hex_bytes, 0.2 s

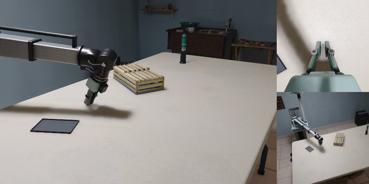R -217 427 1045, -41 87 28, 57 0 82, 12. Base. Camera 449, 0 35 94, 100 1 0

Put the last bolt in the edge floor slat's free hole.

7F680481D800800800DFF800800800
